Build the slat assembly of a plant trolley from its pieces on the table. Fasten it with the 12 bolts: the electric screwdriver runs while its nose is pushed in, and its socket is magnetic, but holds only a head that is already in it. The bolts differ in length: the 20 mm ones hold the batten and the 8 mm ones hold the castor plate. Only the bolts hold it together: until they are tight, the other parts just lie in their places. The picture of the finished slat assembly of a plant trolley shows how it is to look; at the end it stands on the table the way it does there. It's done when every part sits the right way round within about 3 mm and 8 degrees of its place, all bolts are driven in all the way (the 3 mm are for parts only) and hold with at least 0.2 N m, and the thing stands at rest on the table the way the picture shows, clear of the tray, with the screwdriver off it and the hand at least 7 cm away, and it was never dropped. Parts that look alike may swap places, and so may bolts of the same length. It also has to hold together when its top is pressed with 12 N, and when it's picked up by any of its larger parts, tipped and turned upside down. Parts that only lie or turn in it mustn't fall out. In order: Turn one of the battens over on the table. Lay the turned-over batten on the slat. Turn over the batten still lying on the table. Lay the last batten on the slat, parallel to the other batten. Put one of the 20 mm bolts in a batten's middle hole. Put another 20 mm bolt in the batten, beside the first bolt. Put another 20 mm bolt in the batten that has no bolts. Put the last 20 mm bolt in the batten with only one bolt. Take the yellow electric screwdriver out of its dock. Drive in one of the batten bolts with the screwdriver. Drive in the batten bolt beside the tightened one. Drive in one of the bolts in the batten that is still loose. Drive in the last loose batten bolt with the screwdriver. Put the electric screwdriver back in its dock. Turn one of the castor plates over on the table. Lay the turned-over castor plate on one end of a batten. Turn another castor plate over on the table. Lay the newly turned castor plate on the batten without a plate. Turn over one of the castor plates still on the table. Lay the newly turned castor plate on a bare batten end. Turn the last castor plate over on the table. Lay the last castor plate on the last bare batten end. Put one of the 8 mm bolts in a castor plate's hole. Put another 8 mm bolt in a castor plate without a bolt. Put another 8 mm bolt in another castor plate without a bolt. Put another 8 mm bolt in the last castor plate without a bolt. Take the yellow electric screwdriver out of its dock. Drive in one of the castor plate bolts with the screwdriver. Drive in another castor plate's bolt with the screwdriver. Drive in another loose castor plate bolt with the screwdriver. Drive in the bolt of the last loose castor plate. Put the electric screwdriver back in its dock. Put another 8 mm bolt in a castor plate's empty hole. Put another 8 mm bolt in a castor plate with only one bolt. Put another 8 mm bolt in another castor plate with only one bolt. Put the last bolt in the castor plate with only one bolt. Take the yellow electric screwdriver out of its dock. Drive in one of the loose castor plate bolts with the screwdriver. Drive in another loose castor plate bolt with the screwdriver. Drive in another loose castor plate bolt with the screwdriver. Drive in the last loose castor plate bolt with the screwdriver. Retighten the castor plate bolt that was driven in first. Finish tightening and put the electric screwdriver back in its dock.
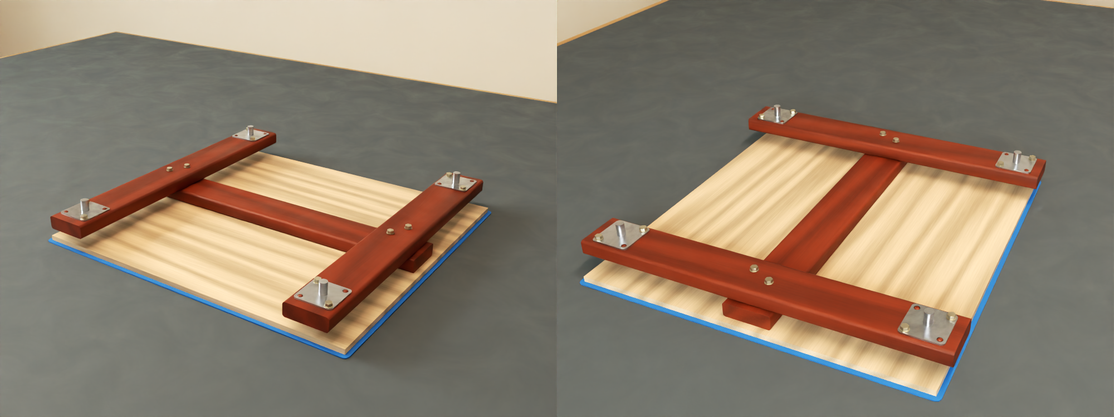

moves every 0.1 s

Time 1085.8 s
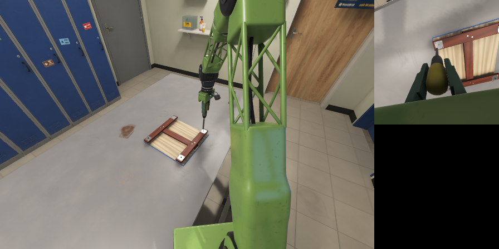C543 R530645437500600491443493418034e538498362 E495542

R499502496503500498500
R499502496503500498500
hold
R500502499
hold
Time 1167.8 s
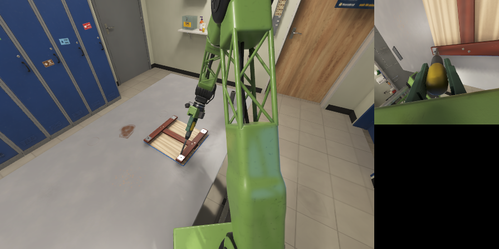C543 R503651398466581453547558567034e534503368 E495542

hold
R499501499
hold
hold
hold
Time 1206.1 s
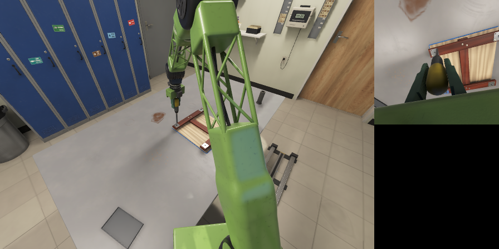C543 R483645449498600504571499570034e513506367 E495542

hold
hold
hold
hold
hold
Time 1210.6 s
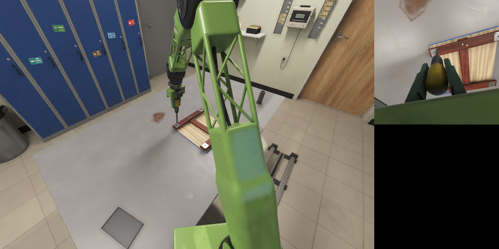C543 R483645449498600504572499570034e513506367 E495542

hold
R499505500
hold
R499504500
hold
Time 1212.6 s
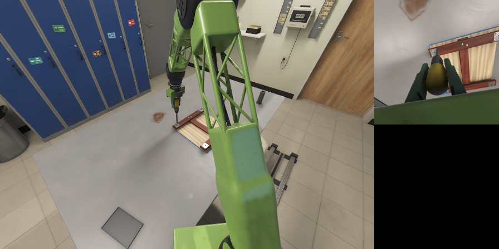C543 R483645449498600504571499570034e513506367 E495542

hold
hold
hold
hold
hold
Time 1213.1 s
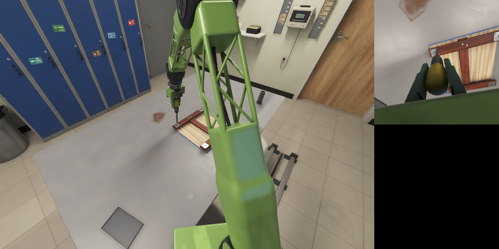C543 R483645449498600504571499570034e513506367 E495542

hold
hold
R499504500
hold
hold
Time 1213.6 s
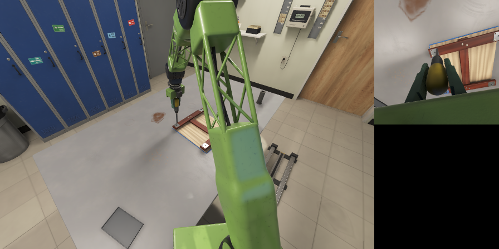C543 R483645449499600504572498570034e513506367 E495542

R500505500
hold
hold
hold
hold
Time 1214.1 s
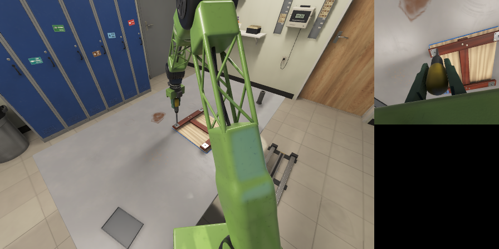C543 R483645449498600504571499570034e513506367 E495542

hold
hold
hold
hold
hold
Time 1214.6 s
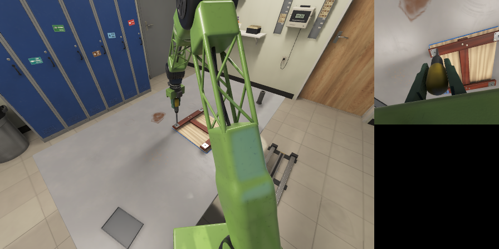C543 R483645449498600504571499570034e513506367 E495542

hold
hold
hold
hold
hold
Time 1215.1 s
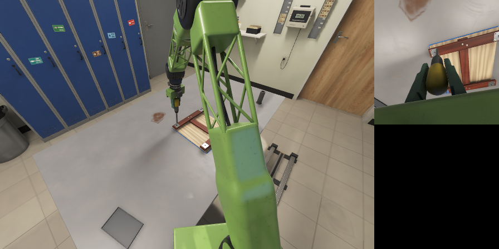C543 R483645449498600504571499570034e513506367 E495542

hold
hold
hold
hold
hold
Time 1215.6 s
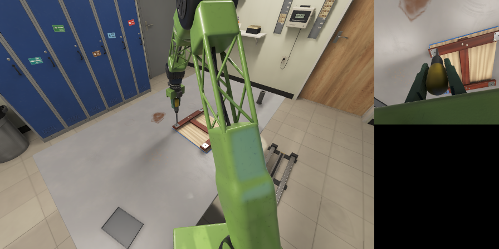C543 R483645449498600504571499570034e513506367 E495542

hold
hold
hold
hold
hold
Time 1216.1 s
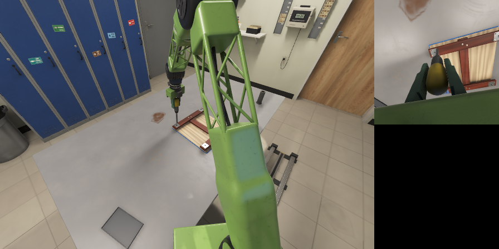C543 R483645449498600504571499570034e513506367 E495542

hold
hold
hold
hold
hold
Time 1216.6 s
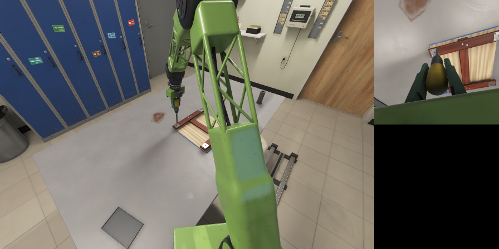C543 R483645449498600504571499570034e513506367 E495542

hold
hold
hold
hold
hold
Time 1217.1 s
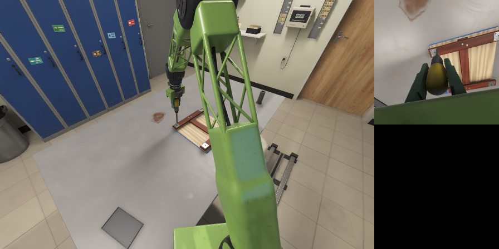C543 R483645449498600504571499570034e513506367 E495542

hold
hold
hold
hold
hold
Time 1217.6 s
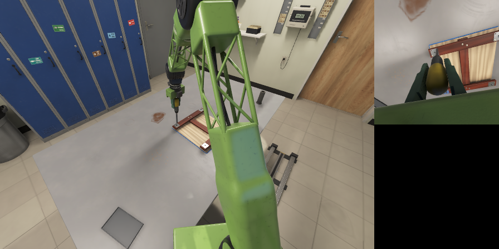C543 R483645449498600504571499570034e513506367 E495542

hold
hold
hold
hold
hold
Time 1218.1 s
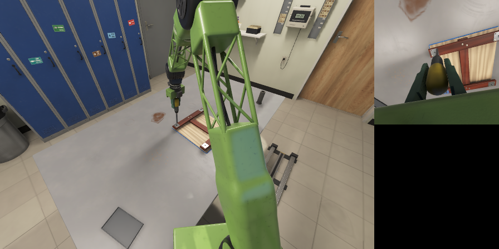C543 R483645449498600504571499570034e513506367 E495542

hold
hold
hold
hold
hold
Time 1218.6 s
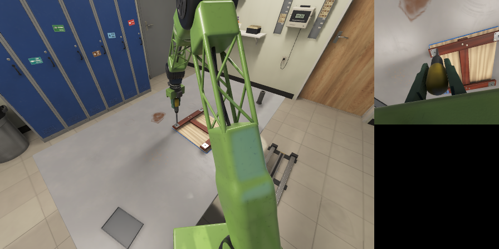C543 R483645449498600504571499570034e513506367 E495542

hold
hold
hold
hold
hold
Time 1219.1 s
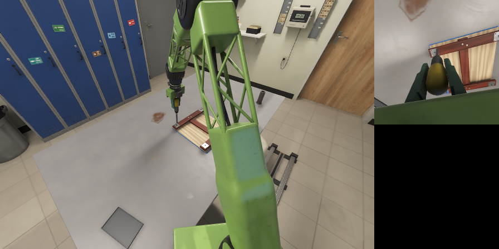C543 R483645449498600504571499570034e513506367 E495542

hold
hold
hold
hold
hold
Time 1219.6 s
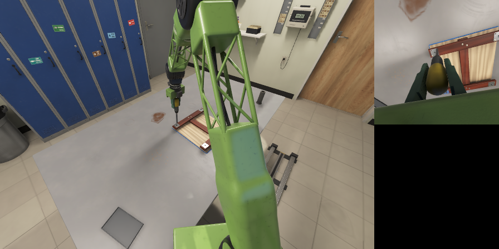C543 R483645449498600504571499570034e513506367 E495542

hold
hold
hold
hold
hold
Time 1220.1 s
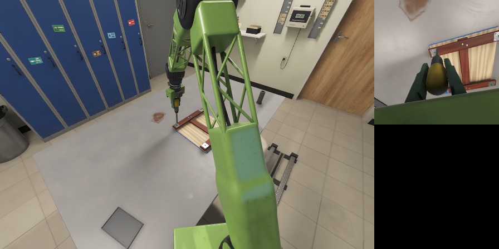C543 R483645449498600504571499570034e513506367 E495542

hold
hold
hold
hold
hold
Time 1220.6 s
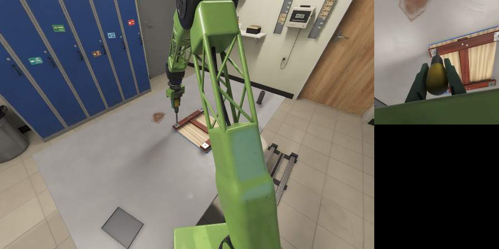C543 R483645449498600504571499570034e513506367 E495542

hold
hold
hold
hold
hold
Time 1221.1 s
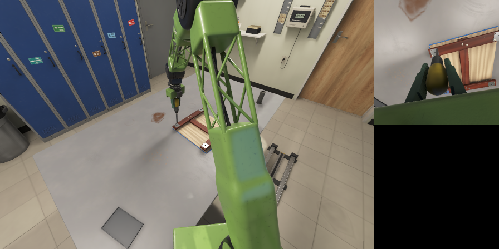C543 R483645449498600504571499570034e513506367 E495542

hold
hold
hold
hold
hold
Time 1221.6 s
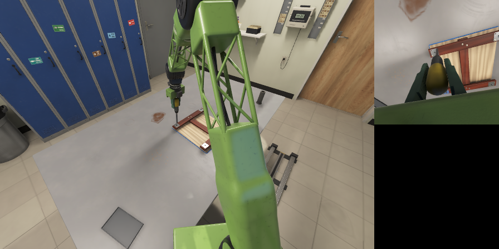C543 R483645449498600504571499570034e513506367 E495542

hold
hold
hold
hold
hold
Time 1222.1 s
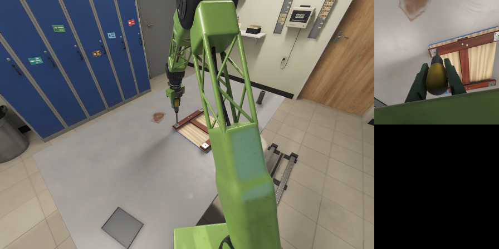C543 R483645449498600504571499570034e513506367 E495542

R500504500
R500502500
R500501500
R500500500
hold
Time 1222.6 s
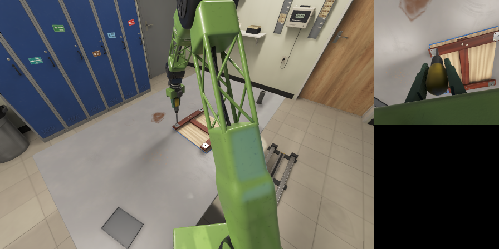C543 R483645449498600504571499570034e513505366 E495542

R500501499
R499501499
hold
R499502499
hold
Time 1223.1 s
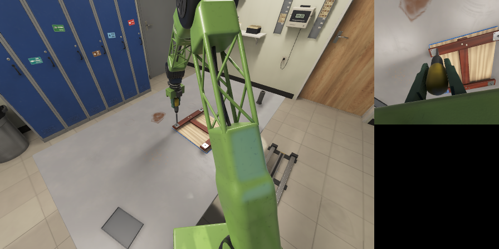C543 R483644449499600504572498570034e513505366 E495542

hold
hold
hold
hold
hold
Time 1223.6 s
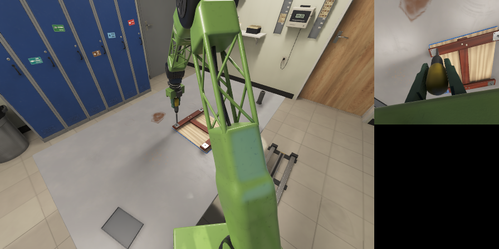C543 R483644449499600504572498570034e513505366 E495542

hold
hold
hold
hold
hold
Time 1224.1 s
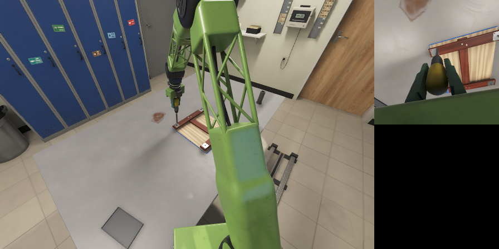C543 R483644449499600504572498570034e513505366 E495542

hold
hold
hold
hold
hold
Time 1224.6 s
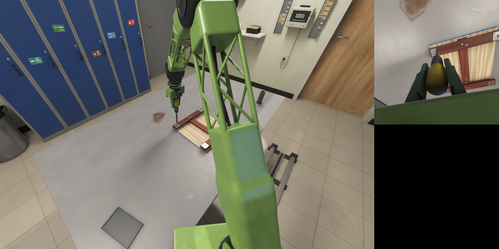C543 R483644449499600504572498570034e513505366 E495542

hold
hold
hold
hold
hold
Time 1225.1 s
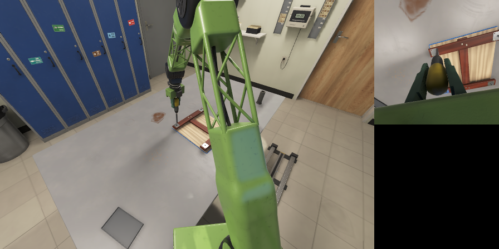C543 R483644449499600504572498570034e513505366 E495542

hold
hold
hold
hold
hold
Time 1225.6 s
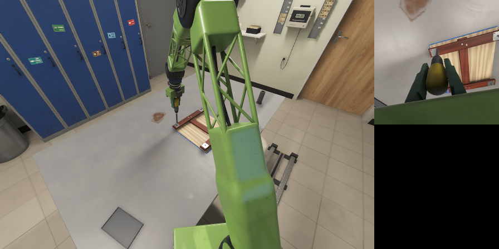C543 R483644449499600504572498570034e513505366 E495542

hold
hold
hold
hold
hold
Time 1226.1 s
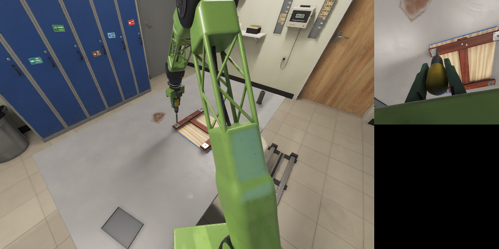C543 R483644449499600504572498570034e513505366 E495542

hold
hold
hold
hold
hold
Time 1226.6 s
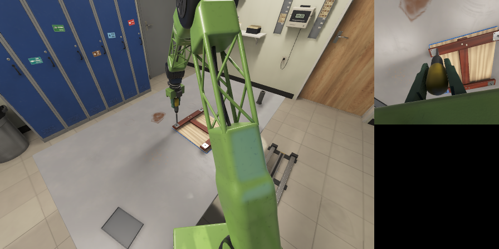C543 R483644449499600504572498570034e513505366 E495542

hold
hold
hold
hold
hold
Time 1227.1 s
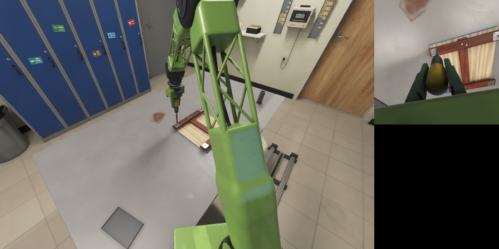C543 R483644449499600504572498570034e513505366 E495542

hold
hold
hold
hold
hold
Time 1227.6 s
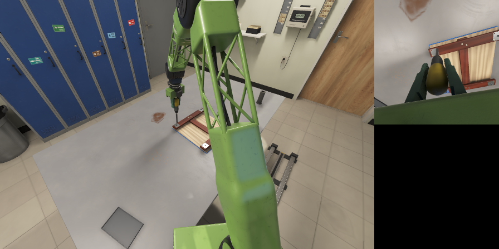C543 R483644449499600504572498570034e513505366 E495542

R499501500
R499500500
R499500499
R499499499
hold
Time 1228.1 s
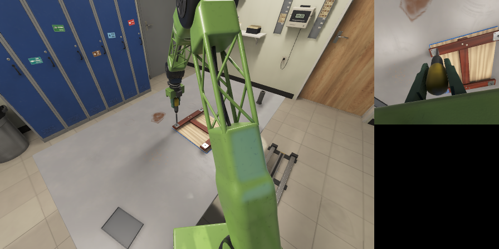C543 R482644449498600504571498570034e513505366 E495542

hold
hold
hold
hold
hold
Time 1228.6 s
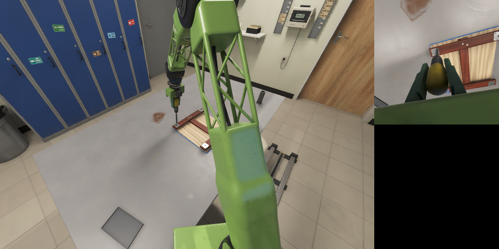C543 R482644449498600504572499570034e513505366 E495542

hold
hold
hold
hold
hold
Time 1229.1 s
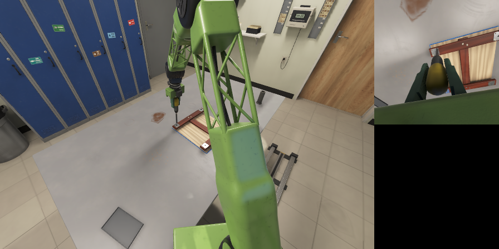C543 R482644449498600504572499570034e513505366 E495542

hold
hold
hold
R500501500
R500503500
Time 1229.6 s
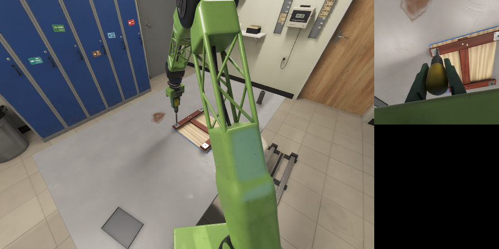C543 R483644449498600504572499570034e513505366 E495542

hold
R499503500
hold
R500504500
hold
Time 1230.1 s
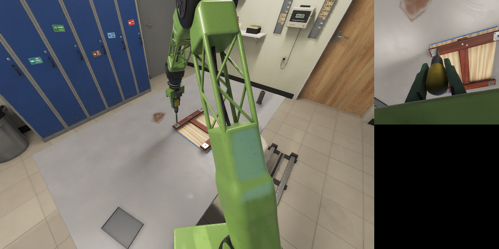C543 R483645449498600504572498570034e513505366 E495542

hold
hold
R500503501
hold
R499503501
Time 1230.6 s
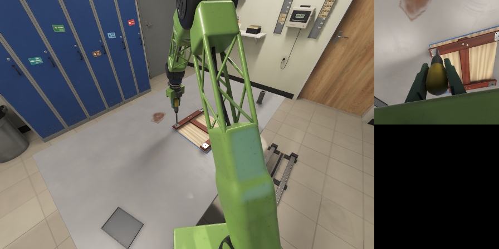C543 R483645449498600503572499570034e513506367 E495542

R499503501
R498504500
hold
hold
R499503499
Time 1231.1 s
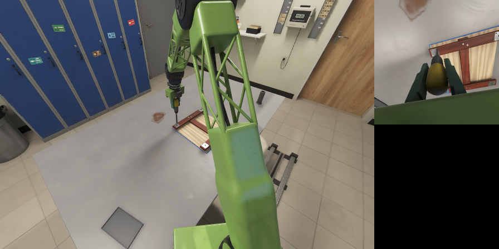C543 R482645449499600503572498570034e512506367 E495542

hold
R500503499
R500503499
R501503499
hold
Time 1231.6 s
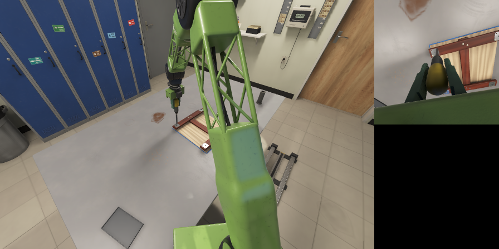C543 R483645449498600504571498570034e513506366 E495542

R501504500
R500504501
hold
R500503501
R500503500
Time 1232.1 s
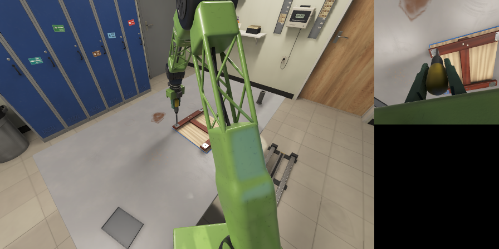C543 R483646449498600503571499570034e513506367 E495542

R499504500
hold
hold
hold
hold
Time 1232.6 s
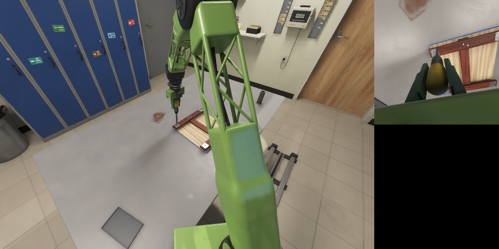C543 R483646449498600503571499570034e512506367 E495542

hold
hold
hold
hold
hold
